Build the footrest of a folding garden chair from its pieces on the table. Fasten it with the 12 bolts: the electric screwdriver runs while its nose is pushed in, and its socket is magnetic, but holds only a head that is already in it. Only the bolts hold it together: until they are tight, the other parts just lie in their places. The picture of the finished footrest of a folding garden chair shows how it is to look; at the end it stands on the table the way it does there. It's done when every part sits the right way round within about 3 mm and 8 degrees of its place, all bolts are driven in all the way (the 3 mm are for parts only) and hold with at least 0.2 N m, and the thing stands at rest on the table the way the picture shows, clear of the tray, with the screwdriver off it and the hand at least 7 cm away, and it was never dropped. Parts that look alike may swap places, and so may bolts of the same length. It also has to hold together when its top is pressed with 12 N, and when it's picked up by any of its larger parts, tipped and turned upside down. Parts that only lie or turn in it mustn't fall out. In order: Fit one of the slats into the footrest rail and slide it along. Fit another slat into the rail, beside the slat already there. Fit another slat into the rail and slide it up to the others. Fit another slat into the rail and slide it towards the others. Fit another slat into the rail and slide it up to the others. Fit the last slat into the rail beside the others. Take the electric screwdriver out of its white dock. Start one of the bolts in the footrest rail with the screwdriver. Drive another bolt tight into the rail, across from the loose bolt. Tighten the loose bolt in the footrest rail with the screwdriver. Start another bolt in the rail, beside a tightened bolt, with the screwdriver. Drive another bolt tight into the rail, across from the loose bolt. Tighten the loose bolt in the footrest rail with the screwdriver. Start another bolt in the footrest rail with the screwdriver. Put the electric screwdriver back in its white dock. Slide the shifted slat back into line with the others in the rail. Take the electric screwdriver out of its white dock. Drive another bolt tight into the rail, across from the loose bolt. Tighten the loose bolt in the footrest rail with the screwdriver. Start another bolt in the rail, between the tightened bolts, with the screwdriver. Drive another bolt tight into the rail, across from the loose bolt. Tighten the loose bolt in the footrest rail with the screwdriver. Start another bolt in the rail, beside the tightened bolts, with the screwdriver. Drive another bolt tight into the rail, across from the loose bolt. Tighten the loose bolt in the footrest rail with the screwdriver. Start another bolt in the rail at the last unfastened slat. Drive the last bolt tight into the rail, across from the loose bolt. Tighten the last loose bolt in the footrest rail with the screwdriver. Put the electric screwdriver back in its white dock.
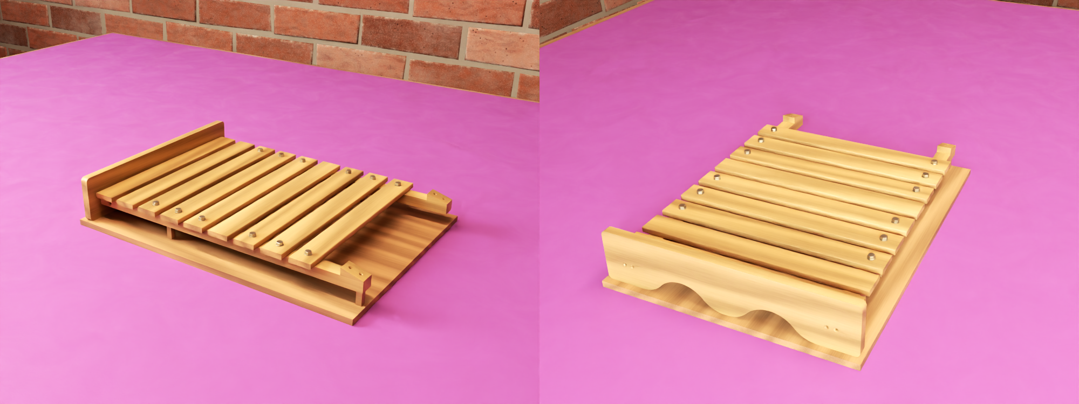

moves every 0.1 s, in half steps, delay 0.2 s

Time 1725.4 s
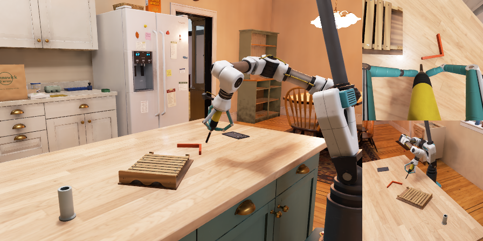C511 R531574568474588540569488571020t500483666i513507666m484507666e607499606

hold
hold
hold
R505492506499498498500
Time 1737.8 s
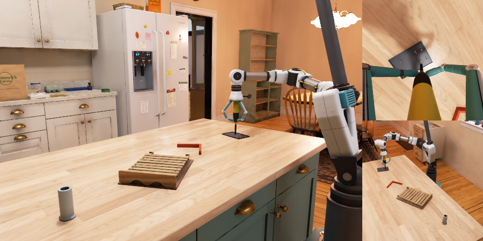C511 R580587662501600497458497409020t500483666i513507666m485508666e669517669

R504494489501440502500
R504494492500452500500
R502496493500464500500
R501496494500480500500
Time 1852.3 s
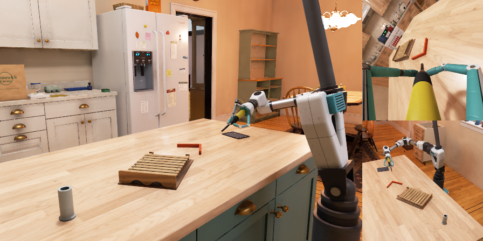C511 R565582636428545446528589537020t500483666i515507666m487507666e697540633

hold
hold
hold
hold
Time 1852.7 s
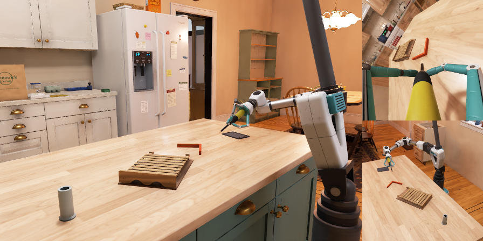C511 R563581633429545447528588537020t500483666i515507666m487507666e696539632

hold
hold
hold
hold
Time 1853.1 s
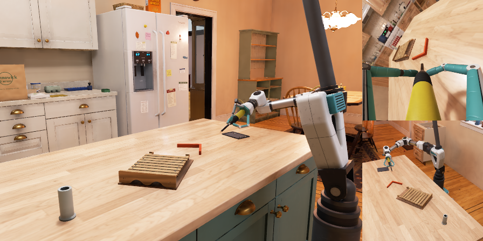C511 R564581635428545447528589537020t500483666i515507666m487507666e697539633

R499494496 B500500500
hold
hold
hold
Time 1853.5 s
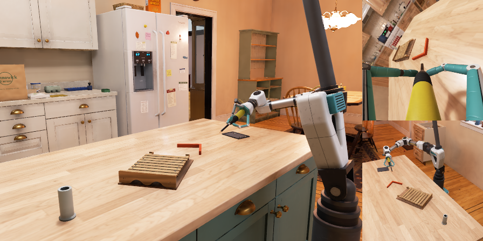C511 R563581634429545447528588537020t500483666i515507666m487507666e697539633

hold
hold
hold
hold
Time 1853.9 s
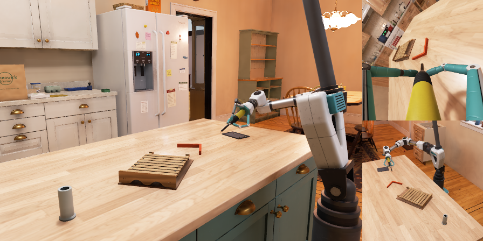C511 R564581635428545447528589537020t500483666i515507666m487507666e697539633

hold
hold
hold
hold
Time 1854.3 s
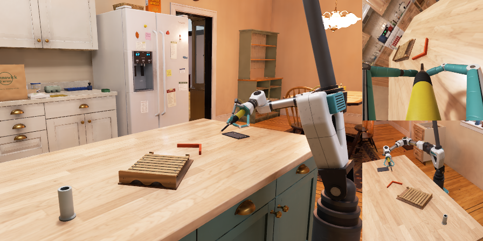C511 R564581635429545447528588537020t500483666i515507666m487507666e697539633

hold
hold
hold
hold
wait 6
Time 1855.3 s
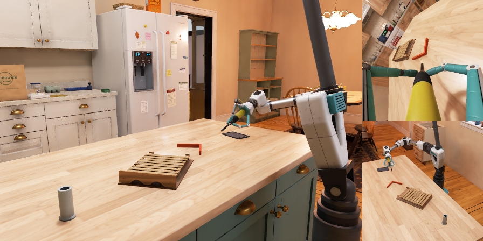C511 R564581635429545447528588537020t500483666i515507666m487507666e697539633

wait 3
R495486486509498498500
R486474473519494495500
R468460449532488493500
R451452424543482490500
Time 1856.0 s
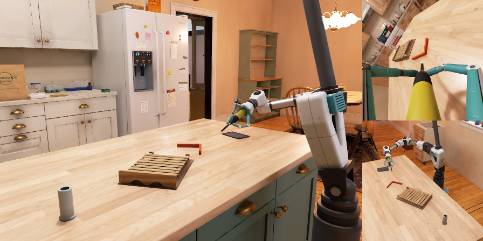C511 R564581634429546447528588539020t500483666i515507666m487507666e697539633

R438452406549478488500
R435458399549476488500e420450524
R434464395546476487500
R431468391542476485500
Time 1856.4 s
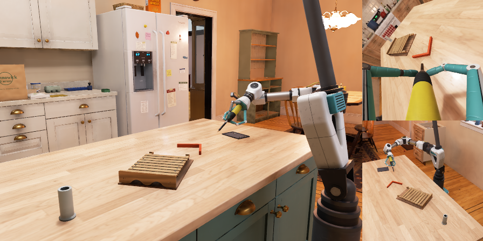C511 R557576624435559452528577558020t500483666i515507666m487507666e691535635

R429474388537476486500e384438516
R427478389536476487500m519489485
R429482388533476487500i473481476
R428480387533476487500e362428488
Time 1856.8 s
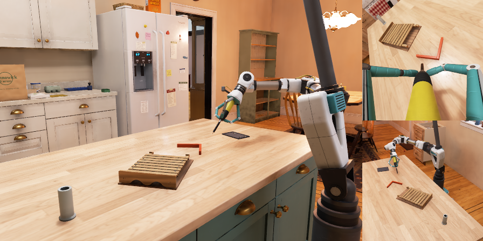C511 R546572607447575460523558578020t500483666i515507666m487507666e674525639

R426482385532476486500i473482477
R425488386532476486500
R423490387529474485500e348436448
R428492387529472485500
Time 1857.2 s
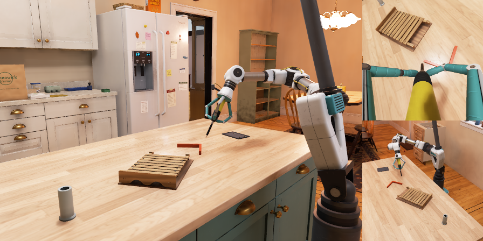C511 R533570587460586470513538591020t500483666i515507666m487507666e643510636

R428490387528472484500
R429496385527472482500e349456412
R424502389528470481500
R423504388528466481500
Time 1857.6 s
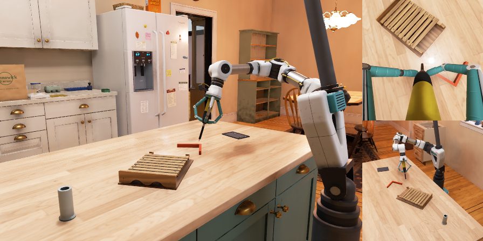C511 R521570569472594479501522598020t500483666i515507666m487507666e617500623

R426504388528464478500
R430510393527462476500e362500354
R441518414524466476500
R455520439518474481500
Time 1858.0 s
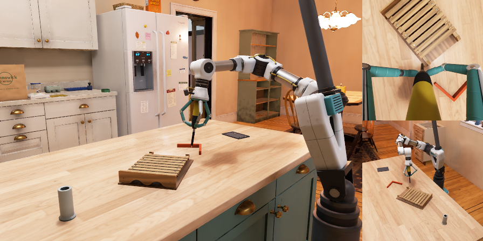C511 R511571554485598489486509599020t500483666i515507666m487507666e598497608

R476514463511484489500
hold
R499498496503496500500
hold
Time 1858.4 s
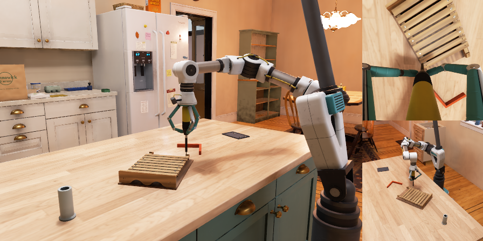C511 R503575542500600499469500595020t500483666i515507666m487507666e581499587

hold
hold
hold
hold
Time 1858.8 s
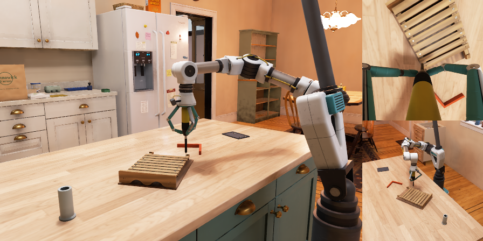C511 R503575542499600500468500595020t500483666i515507666m487507666e581499587

hold
hold
hold
hold
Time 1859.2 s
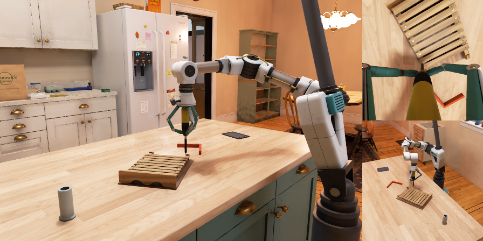C511 R503575542499600500468500595020t500483666i515507666m487507666e581499587

hold
hold
hold
hold
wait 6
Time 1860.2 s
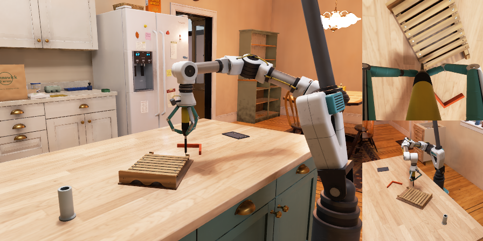C511 R503575542499600500468500595020t500483666i515507666m487507666e581498587

hold
hold
hold
Rm519489486
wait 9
R500498497
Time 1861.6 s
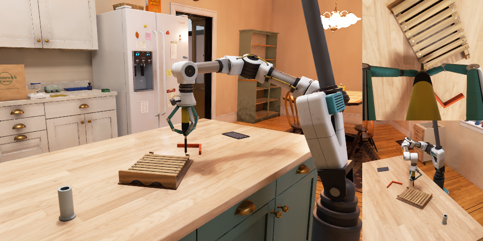C511 R503575542499600500468500595020t500483666i515507666m487507666e581499587

R498500497
R496502495
R495504494
R496506495
R496506495
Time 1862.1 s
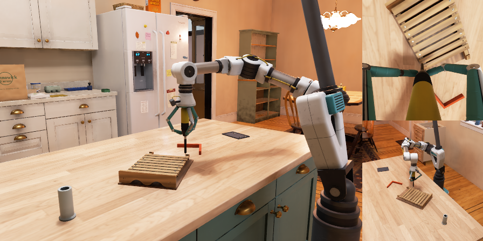C511 R502576542499600500468500595020t500483666i515507666m487507666e580499586

R496506495
R496506495
R496506495
R498504497
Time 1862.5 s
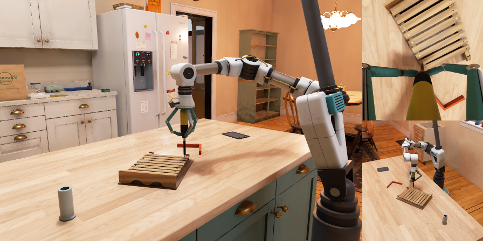C511 R501578541499600500468500595020t500483666i515507666m487507666e579500586

R500504497
hold
R502500499
hold
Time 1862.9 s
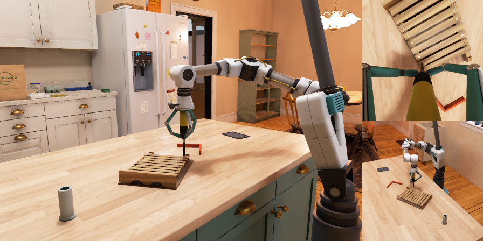C511 R501579541499600500468500595020t500483666i515507666m487507666e579501585

R500500500
hold
R500500497
hold
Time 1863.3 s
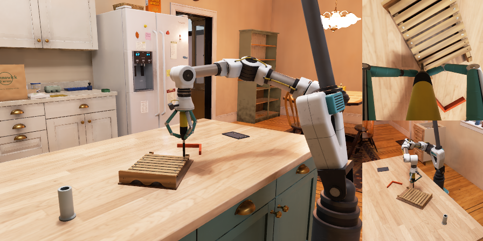C511 R501580541499600500468500595020t500483666i515507666m487507666e579501586

R500500497
R500500497
R500502497
R500502497
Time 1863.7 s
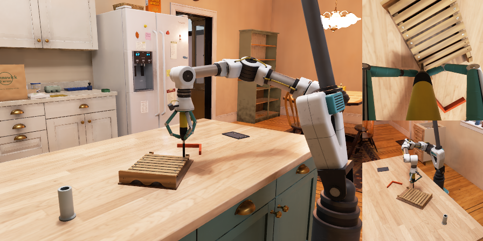C511 R501580541499600500468500595020t500483666i515507666m487507666e579501585

R500502497
hold
R500500497
R500500497
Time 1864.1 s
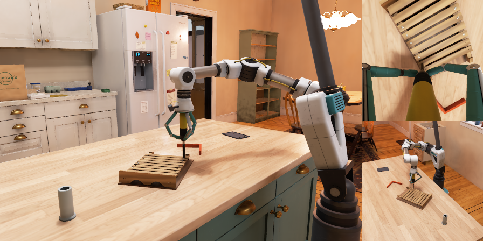C511 R500581541499600500468500595020t500483666i515507666m487507666e579502585

hold
R502500499i473481476
R500496497
hold
R500496497i473482477
hold
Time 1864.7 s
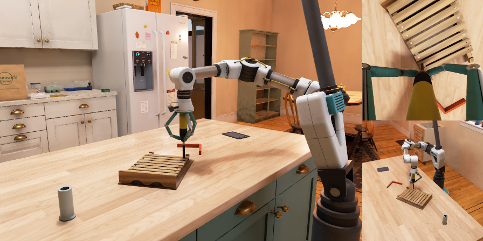C511 R500581541499600500468500595020t500483666i515507666m487507666e578502585

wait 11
R500498497498500501500
R500500497
R500502497i473481476
R500504497
R500506497
Ri473482477
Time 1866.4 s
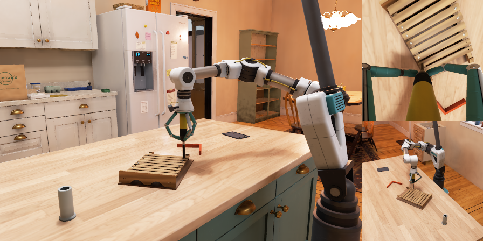C511 R500581541499600500468500595020t500483666i515507666m487507666e579502586

hold
hold
R500504497
R500506497
hold
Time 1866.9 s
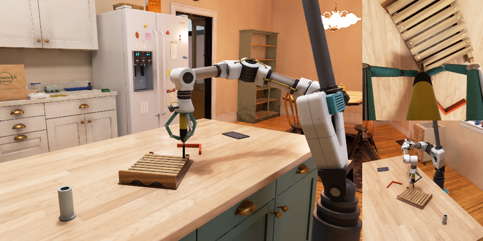C511 R500582541499600500468500595020t500483666i515507666m487507666e579503586

hold
hold
hold
hold
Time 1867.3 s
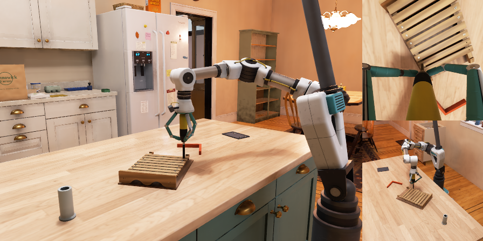C511 R500582541499600500468500595020t500483666i515507666m487507666e579503586

hold
hold
hold
hold
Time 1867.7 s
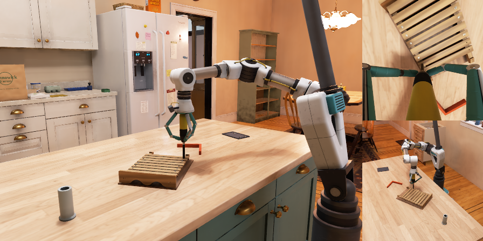C511 R500582541499600500468500595020t500483666i515507666m487507666e579503586

hold
Re488552514
hold
R500500497m519488485
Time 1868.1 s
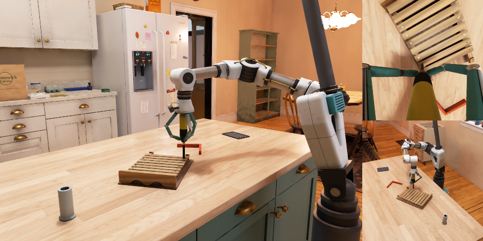C511 R500582541499600500468500595020t500483666i515508666m487507666e578504586

R500496497i473481477
hold
R500498497
hold
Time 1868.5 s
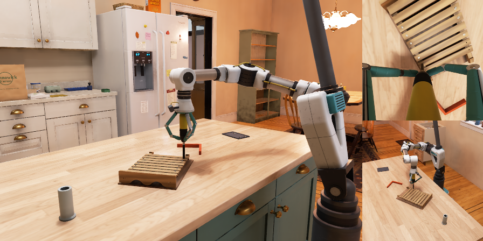C511 R500582541499600500468500595020t500483666i515508666m487507666e578508588

hold
Ri474481477
hold
hold
R500496497
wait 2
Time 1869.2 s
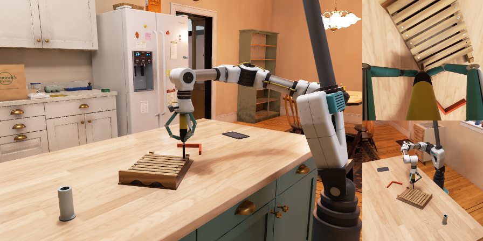C511 R500582541499600500468500595020t500483666i515507666m487507666e578508588

hold
hold
hold
hold
hold
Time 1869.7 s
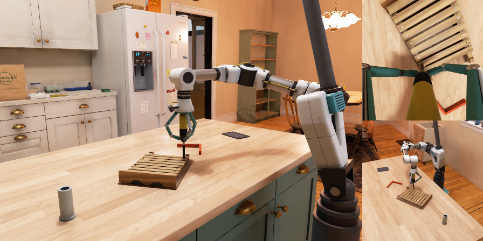C511 R500582541499600500468500595020t500483666i515507666m487507666e578508588

hold
hold
R504496495505500504500
R509496488512500509500
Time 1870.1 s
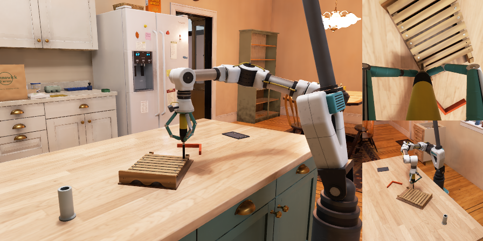C511 R500582541499600500468500595020t500483666i515507666m487507666e578508588

R511496481517500512500
R513498480519500515500
R513500480521500517500
R513500480522500516500
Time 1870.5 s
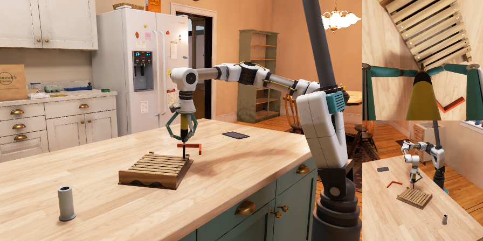C511 R501582540494600506468492595020t500483666i515507666m487507666e578504587

R513502480522500516500
R513502480522500516500
R513502480522500516500
R513504480522500516500
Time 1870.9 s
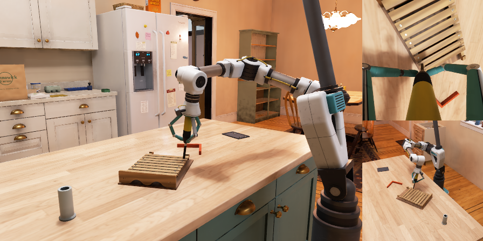C511 R502582538485597519470478593020t500483666i515507666m487507666e579499583

R513504480522500516500
R513506480522500516500
R511502484517500512500
R507496489
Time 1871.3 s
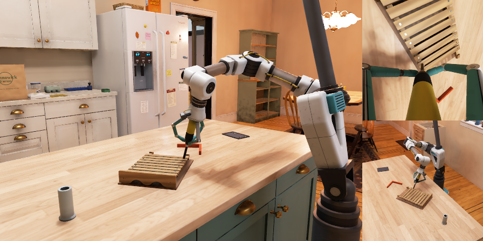C511 R504582537476592531473463589020t500483666i515507666m487507666e579494577

R505488496
R506482501
R511478504
R515476503i473482477
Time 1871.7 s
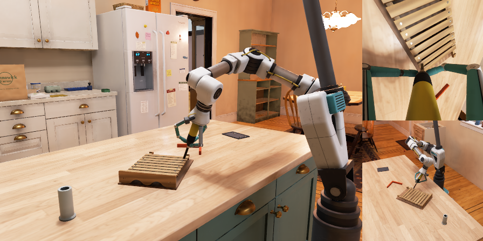C511 R505582535472589536474457586020t500483666i515507666m487507666e579492575

R515480503
R511486501
hold
hold
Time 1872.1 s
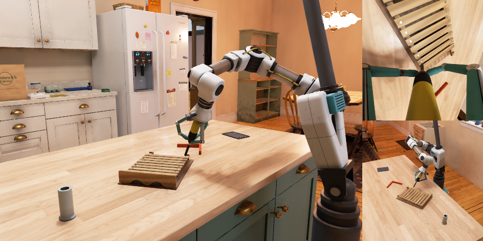C511 R506579536472589536474457586020t500483666i515507666m487507666e580490576

hold
hold
hold
hold
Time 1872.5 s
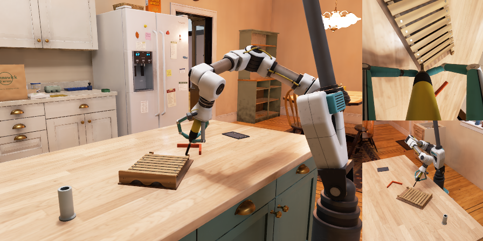C511 R507579536472589536474457586020t500483666i515507666m487507666e581490577

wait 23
R500494497
R503484498
R503474498
R503468498
R502472499
hold
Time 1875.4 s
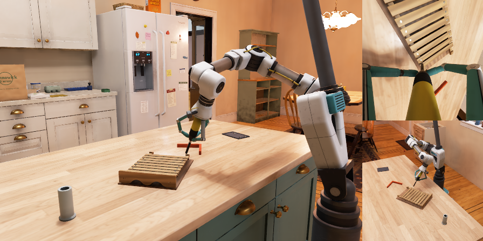C511 R507576536472589536474457586020t500483666i515507666m487507666e581489577

R500490500
hold
hold
hold
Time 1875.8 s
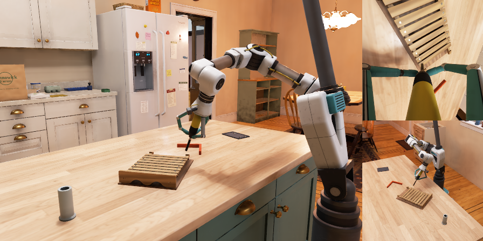C511 R507574537472589536474457586020t500483666i515507666m487507666e582488577

hold
B500499500
B500491500
B500478500
B499463500
B499451500
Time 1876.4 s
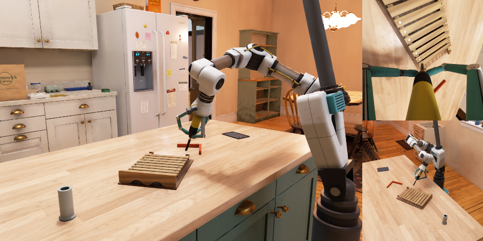C511 R507575537473589537474456586020t500483666i515507666m487507666e585488580

B499443500
B499440500
B499442500
Rm519489485 B499449500
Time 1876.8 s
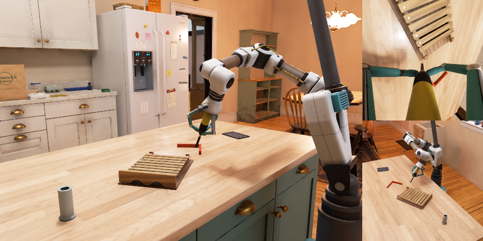C511 R524573556472589536475457587020t500483666i515507666m487507666e602487599

B499457500
B499467500
B500478500
hold
